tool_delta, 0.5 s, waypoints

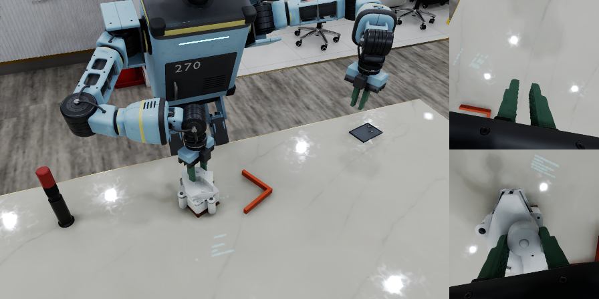R -84 798 784, 0 100 0, 62 0 78, 43. L 427 641 940, -1 100 0, 71 1 -71, 16. Camera 910, 0 67 75, 100 0 0

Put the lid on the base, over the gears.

R499500503500500500490 L500500500
